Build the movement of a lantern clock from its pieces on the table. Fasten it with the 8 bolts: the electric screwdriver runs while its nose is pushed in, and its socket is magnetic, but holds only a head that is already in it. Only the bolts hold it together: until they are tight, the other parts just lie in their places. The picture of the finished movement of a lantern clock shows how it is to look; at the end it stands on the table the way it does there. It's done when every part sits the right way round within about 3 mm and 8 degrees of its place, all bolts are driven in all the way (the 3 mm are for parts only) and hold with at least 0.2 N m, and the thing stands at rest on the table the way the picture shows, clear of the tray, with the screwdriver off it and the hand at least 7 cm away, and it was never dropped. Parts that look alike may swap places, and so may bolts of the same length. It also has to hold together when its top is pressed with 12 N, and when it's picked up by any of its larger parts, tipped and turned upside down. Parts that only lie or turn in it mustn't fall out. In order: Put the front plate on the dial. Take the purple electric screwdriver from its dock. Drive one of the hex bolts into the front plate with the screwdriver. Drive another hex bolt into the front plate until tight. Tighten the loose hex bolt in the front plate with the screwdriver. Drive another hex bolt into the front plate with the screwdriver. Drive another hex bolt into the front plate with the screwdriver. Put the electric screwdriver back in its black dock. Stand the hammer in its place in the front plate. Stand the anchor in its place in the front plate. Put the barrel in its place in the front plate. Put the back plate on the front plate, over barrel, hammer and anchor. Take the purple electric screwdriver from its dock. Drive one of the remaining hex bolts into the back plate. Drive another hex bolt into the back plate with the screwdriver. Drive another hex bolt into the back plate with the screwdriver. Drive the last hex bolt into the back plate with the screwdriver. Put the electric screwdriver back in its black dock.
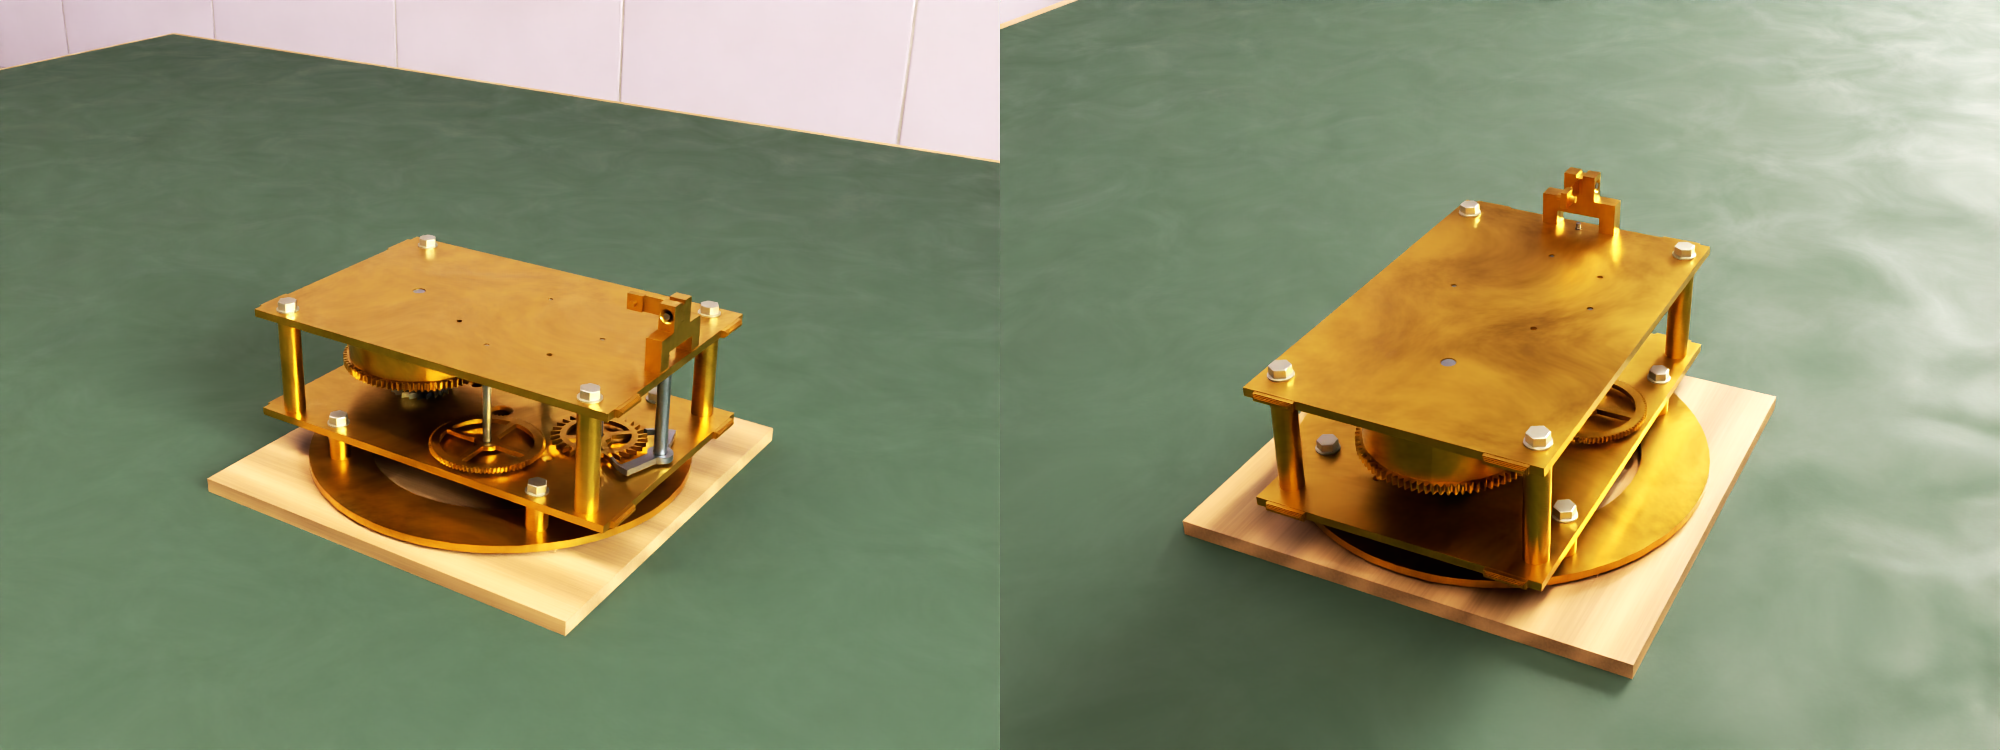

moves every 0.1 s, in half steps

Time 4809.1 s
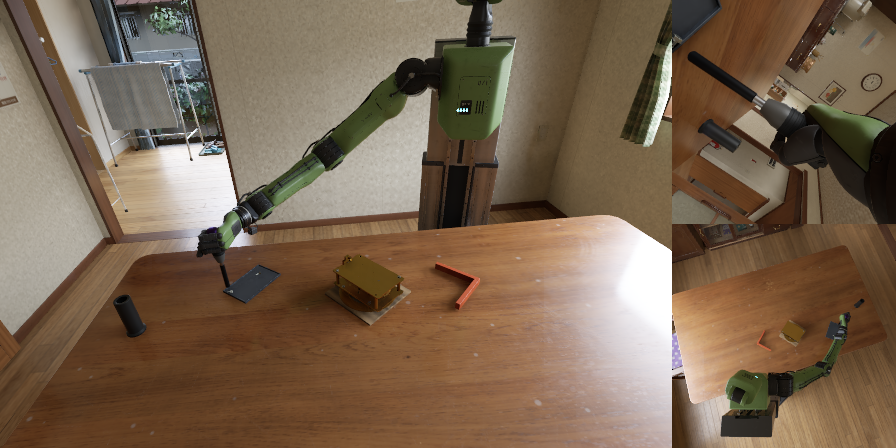C530 R400623443405503469531507405000t535563603i520537568m506536568r491533562e490595526

R526486487513492517500
R531484484516490521500r498511491
R537482482517488525500
R542482479517488527500
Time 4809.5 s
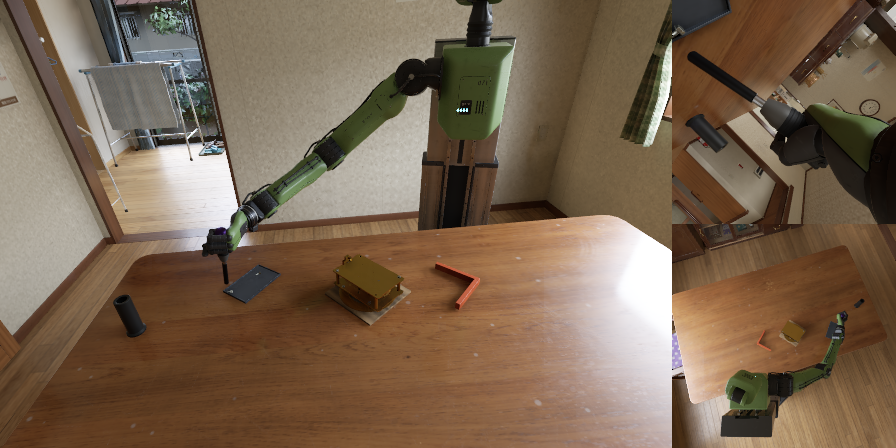C530 R406620439408491461536523409000t535563603i520537568m506536568r490533562e491596528

R544480480520488528500
R544478480520488528500
R543476483518488529500i500509488r499511491
R545474482518488529500
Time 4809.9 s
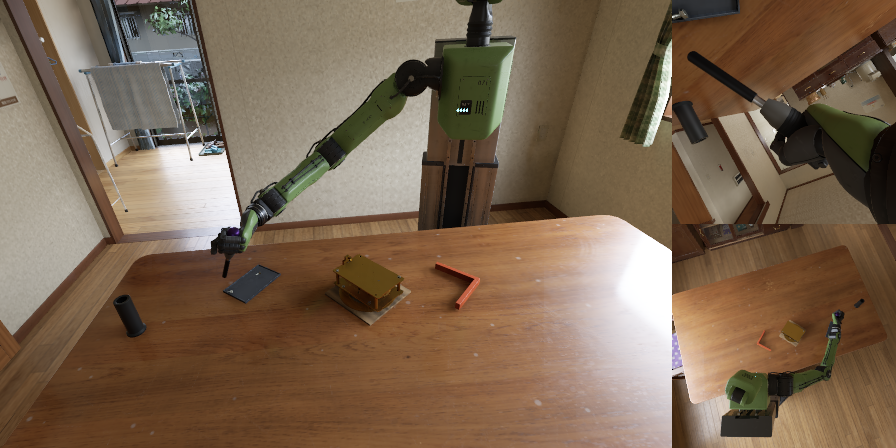C530 R415615434415477452535542417000t535563603i520537568m506536568r490533562e492597532

R547474484518488529500
R547478484518490529500i501509488
R547478484516490531500
R547476484516490531500r500511491
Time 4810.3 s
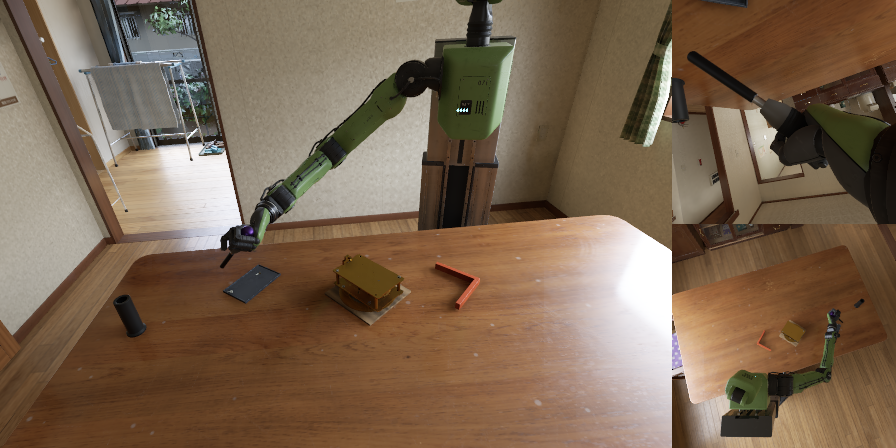C530 R425609429425466443530559425000t535563603i520537568m506536568r490533562e492598535

R548474486516490531500
R548474488516490531500
R548474488516490531500
R550472487514490531500
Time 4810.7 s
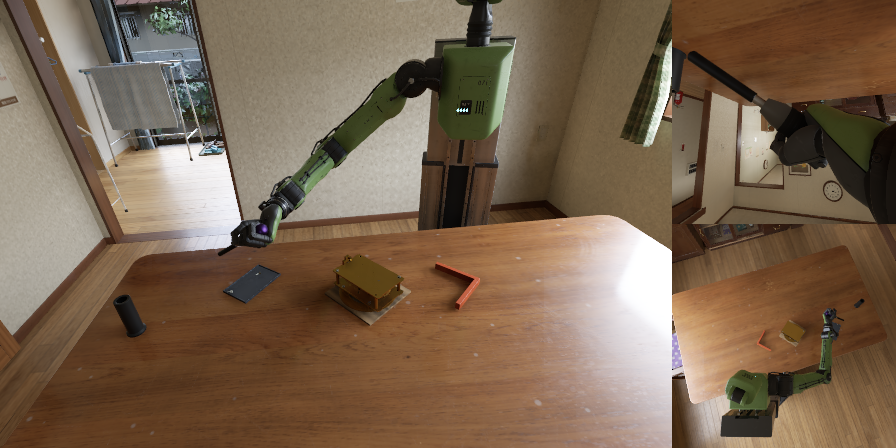C530 R435603426438456435519573434000t535563603i520537568m506536568r491533562e493598537

R548476488514492529500
R545478490513492526500
R537482492510494522500
R530484494507494519500i502509488
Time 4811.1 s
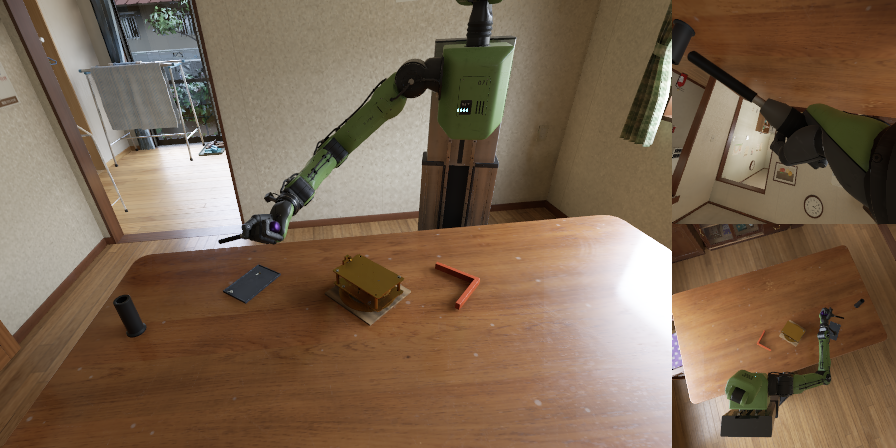C530 R444599423450451428508580440000t535563603i520537568m506536568r491533562e494599539

R520488497505496513500
R512490499504498509500
R506494500
Rr499511491
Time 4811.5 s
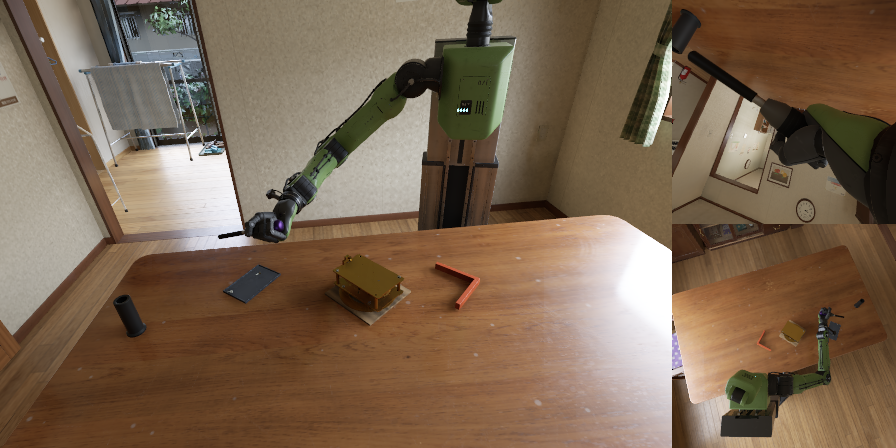C530 R447598423454450427504581442000t535563603i520537568m506536568r491533562e494599539

R502498501i501509488
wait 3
Rr498511491
hold
hold
R500502502
R500512502e499510502
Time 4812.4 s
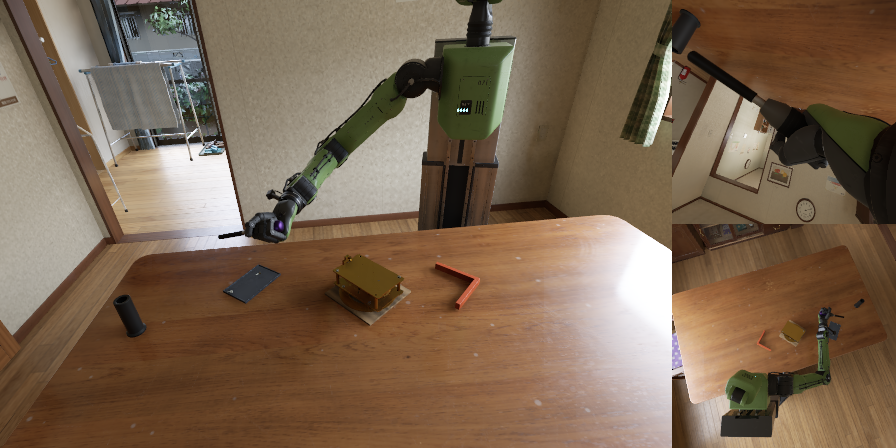C530 R447598423454450427504581442000t535563603i520537568m506536568r490533562e494599539

R502524501m499511491e497524503
R502536501e497536503
R500544502e497544503
R500552502r499511491e497554503
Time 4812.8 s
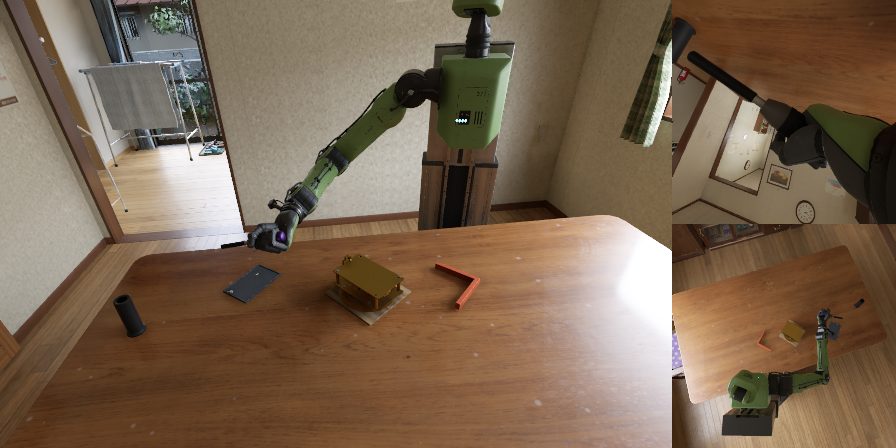C530 R447607422454450427504581442000t535563603i520537568m505536568r490533562e494606539

R502560501e497562503
R502566501e495570505
R502570501r500511490e491578506
R500572502e487584507
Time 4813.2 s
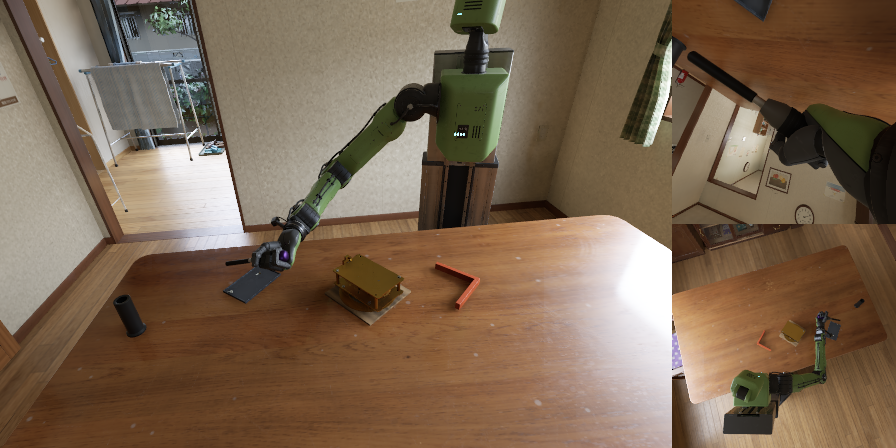C530 R447621422454450427504581442000t535563603i520537568m505536568r491533562e496618538

R501570504e482588509
R503566503m500511492e476590512
R502562501e472592513
R502554501r499511491e469588514
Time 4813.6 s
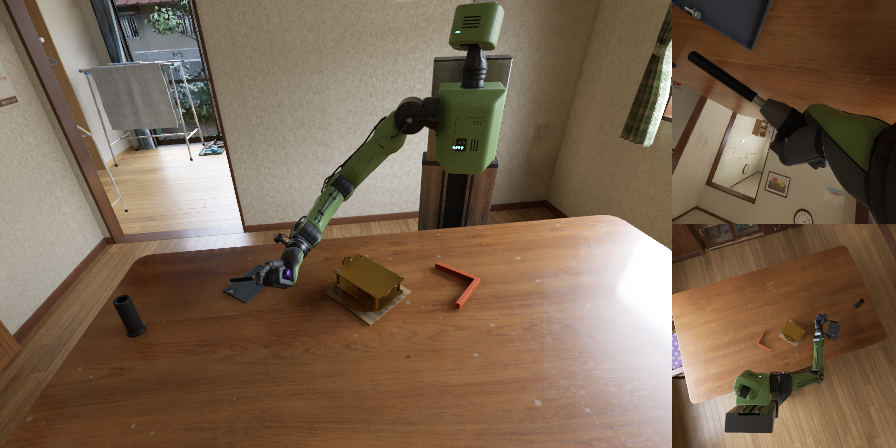C530 R447636422454450427504581442000t535563603i520537568m505536568r491533562e498631537

R500544502e465582517
R502534501e463572518
R502522501e465562517
R502510501e467546515
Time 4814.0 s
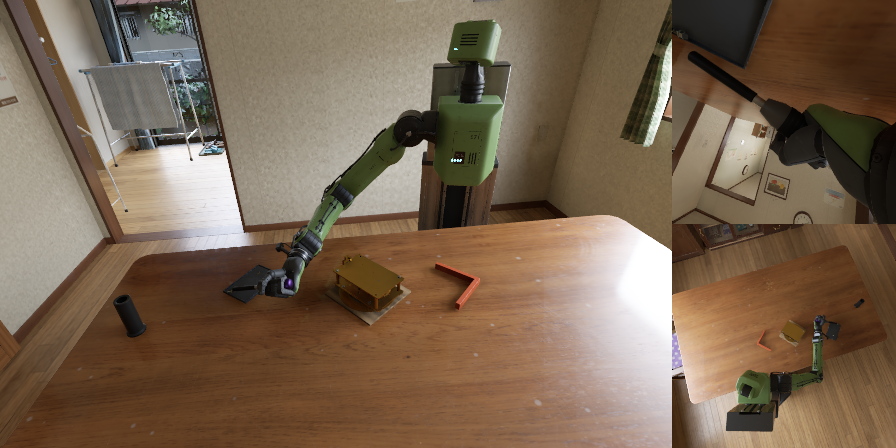C530 R447642422454450427504581442000t535563603i520537568m505536568r491533562e497640538

Re472530513
Re480518509
Re487508507
Rm500511491e493502504
